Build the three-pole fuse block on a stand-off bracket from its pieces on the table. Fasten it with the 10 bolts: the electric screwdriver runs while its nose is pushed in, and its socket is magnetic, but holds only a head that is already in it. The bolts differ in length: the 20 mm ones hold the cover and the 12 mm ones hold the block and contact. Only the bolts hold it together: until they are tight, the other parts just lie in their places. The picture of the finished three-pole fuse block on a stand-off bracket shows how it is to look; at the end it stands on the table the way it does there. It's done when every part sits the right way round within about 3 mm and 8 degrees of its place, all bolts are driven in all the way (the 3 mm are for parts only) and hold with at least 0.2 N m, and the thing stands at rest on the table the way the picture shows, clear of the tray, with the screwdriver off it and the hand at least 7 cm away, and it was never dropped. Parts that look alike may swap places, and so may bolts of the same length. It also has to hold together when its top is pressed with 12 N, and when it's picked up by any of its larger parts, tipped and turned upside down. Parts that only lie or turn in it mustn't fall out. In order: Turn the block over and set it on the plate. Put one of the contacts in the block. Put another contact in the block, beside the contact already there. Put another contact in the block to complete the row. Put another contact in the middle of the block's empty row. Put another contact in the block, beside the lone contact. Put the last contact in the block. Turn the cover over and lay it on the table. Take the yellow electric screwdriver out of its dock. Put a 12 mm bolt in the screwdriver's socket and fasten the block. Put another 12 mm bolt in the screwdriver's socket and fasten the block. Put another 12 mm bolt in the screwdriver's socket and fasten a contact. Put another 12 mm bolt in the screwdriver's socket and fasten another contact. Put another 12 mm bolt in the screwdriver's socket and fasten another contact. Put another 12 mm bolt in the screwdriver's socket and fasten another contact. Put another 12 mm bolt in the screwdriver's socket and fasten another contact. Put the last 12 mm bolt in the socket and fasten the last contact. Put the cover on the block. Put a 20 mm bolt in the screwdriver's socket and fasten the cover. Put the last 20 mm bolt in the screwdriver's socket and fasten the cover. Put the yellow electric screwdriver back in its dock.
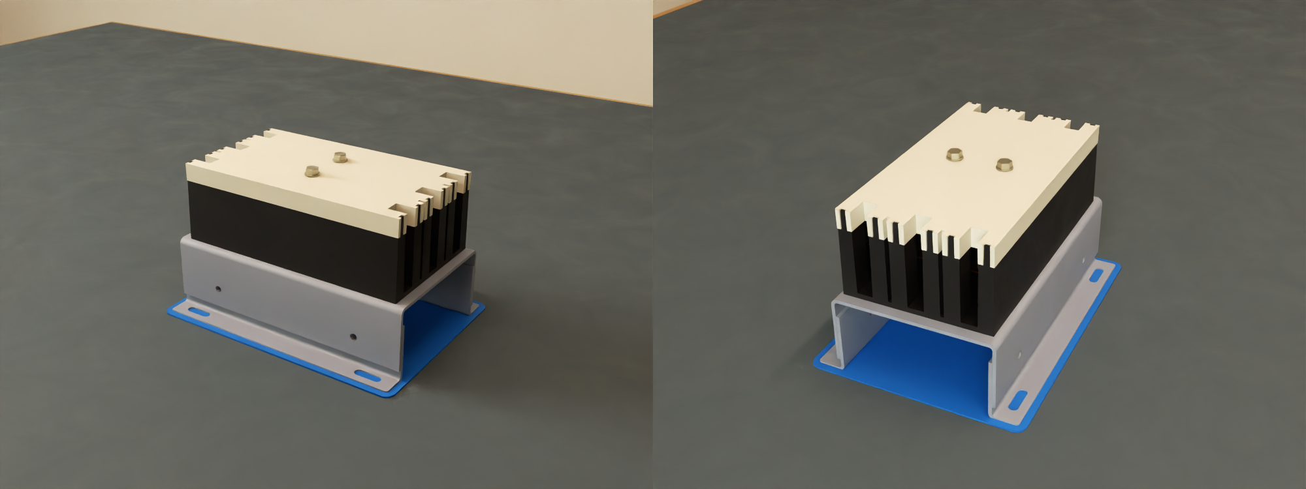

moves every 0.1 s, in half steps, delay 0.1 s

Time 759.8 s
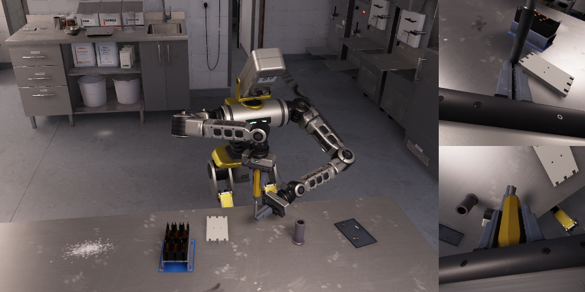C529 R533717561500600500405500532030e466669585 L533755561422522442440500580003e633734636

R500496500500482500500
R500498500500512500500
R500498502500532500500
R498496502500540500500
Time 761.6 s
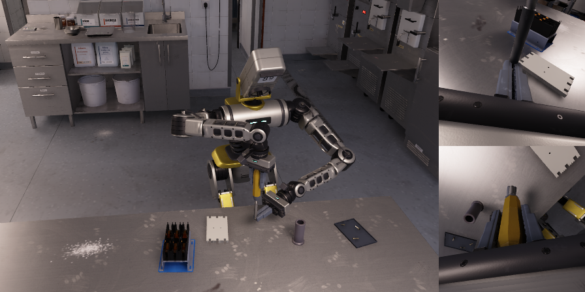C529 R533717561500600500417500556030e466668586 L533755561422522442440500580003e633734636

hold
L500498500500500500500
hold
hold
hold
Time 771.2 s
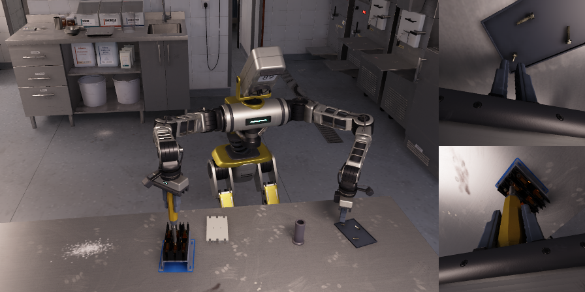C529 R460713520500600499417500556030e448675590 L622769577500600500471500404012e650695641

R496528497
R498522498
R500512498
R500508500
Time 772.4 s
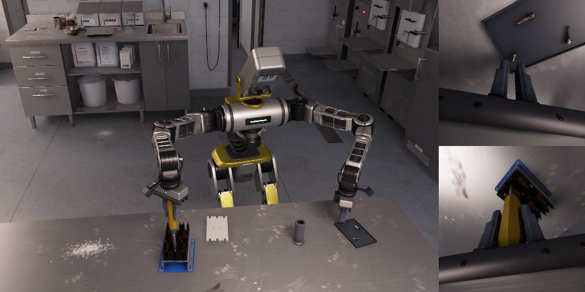C529 R460720519500600500417500556030e447678589 L622769577500600500471500404012e650695641

R500500500
hold
hold
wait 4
R500500500
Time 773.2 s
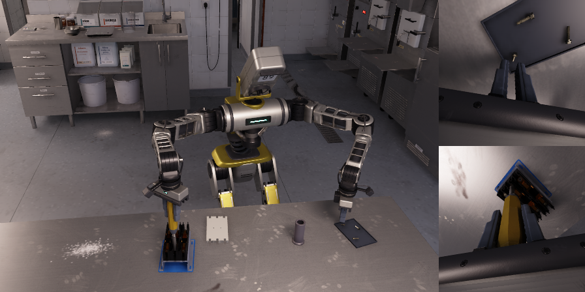C529 R460721519500600500417500556030e447678589 L622769577500600500471500404012e650695641

R500504500
R500506500
hold
R500504502
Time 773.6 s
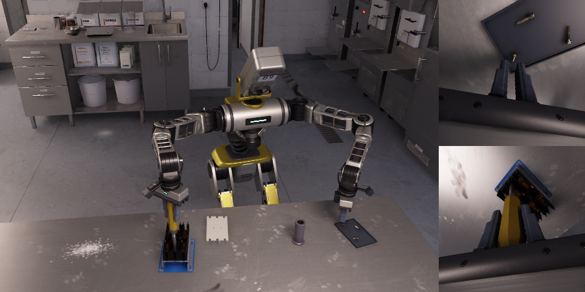C529 R460721519500600499417500556030e447678589 L622769577500600500471500404012e650695641

hold
R501504504
hold
hold
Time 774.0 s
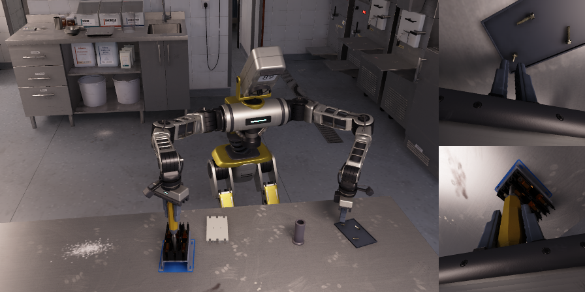C529 R460721520500600499417500556030e446678590 L622769577500600500471500404012e650695640

R500500502
hold
R500502502
hold
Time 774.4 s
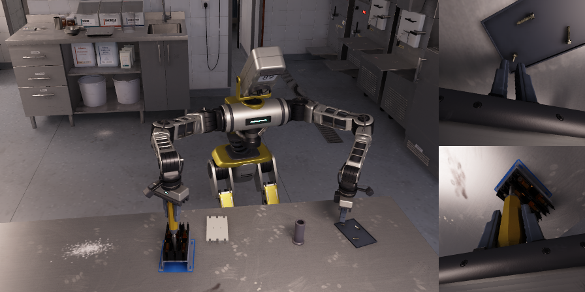C529 R460721520500600499417500556030e445678590 L622769577500600500471500404012e650695640

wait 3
R500506500
R500510498
R500510498
R500510500
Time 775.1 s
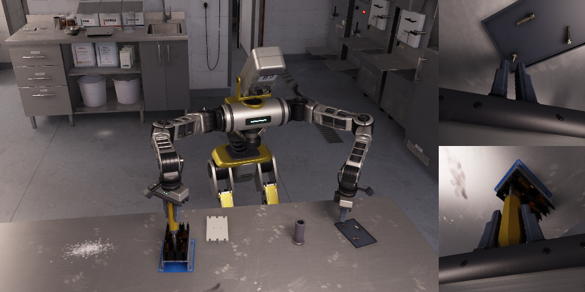C529 R460722520500600499417500556030e446678590 L622769577500600500471500404012e650695641

R500510500
R500510500
R500512500
hold
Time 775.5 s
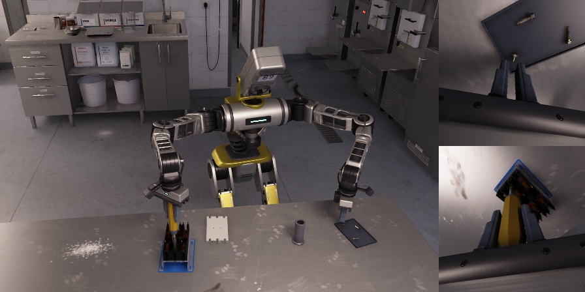C529 R460722520499600499417500556030e446679590 L622769577500600500471500404012e650695640

hold
R500512500
hold
hold
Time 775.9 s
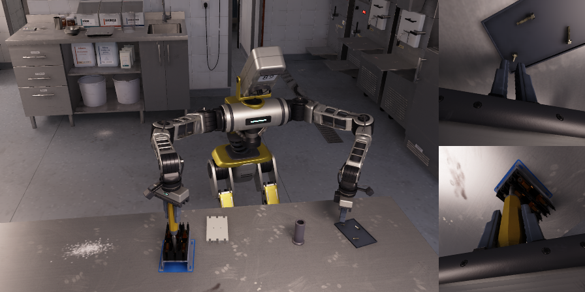C529 R460723520499600499417500556030e445679590 L622769577500600500471500404012e650695640

R500512498
hold
R500512500
hold
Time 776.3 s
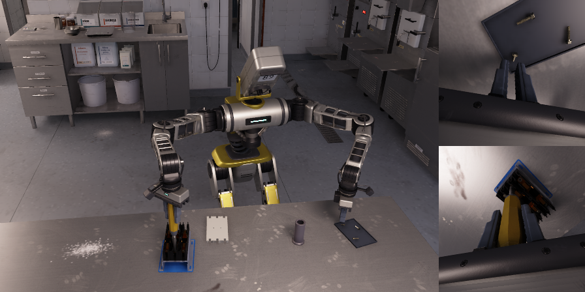C529 R460723520499600499417500556030e446679590 L622769577500600500471500404012e650695640

hold
R500512498
hold
R500512500
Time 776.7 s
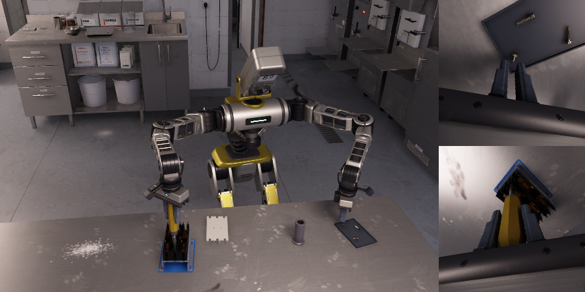C529 R460723520499600499417500556030e446679590 L622769577500600500471500404012e650695641

hold
R500512500
hold
R500512498
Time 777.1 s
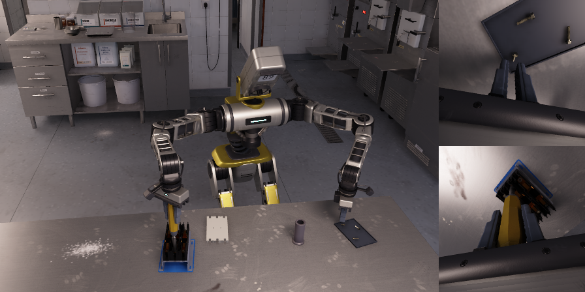C529 R460723520499600499417500556030e445679590 L622769577500600500471500404012e650695641

hold
R500512500
hold
R500512500
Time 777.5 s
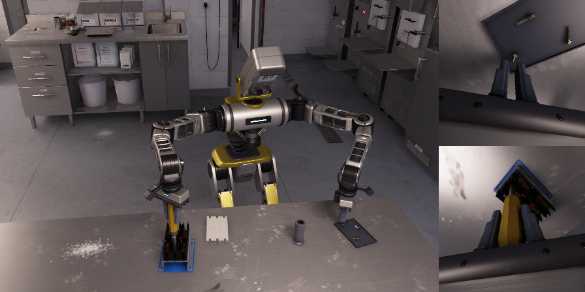C529 R460724520500600499417500556030e445679590 L622769577500600500471500404012e650695641

hold
hold
hold
hold
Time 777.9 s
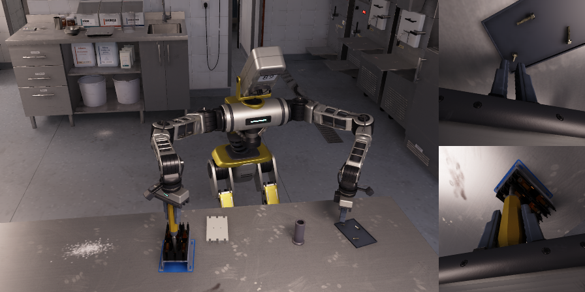C529 R460724520499600499417500556030e445679590 L622769577500600500471500404012e650695641

hold
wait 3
R500504498
R500496498
hold
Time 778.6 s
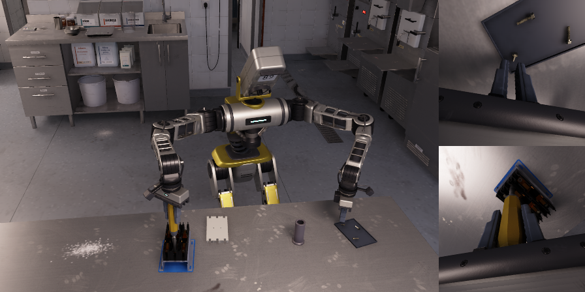C529 R460723520499600499417500556030e446679590 L622769577500600500471500404012e650695641

R502502500
hold
hold
hold
